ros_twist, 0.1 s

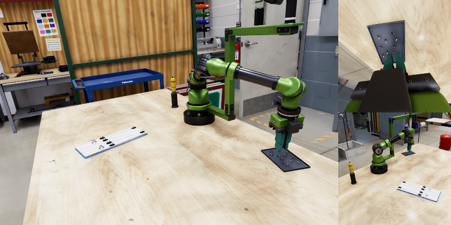R -26 504 57, -4 -13 -99, 97 -23 0, 12. Camera 621 1013 473, -38 -86 -33, -90 43 -8

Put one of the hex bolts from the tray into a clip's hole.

twist: {linear: {x: 0.026, y: -0.001, z: -0.018}, angular: {x: -0.42, y: 0.17, z: -1.40}}
gripper: {position: 0.012}
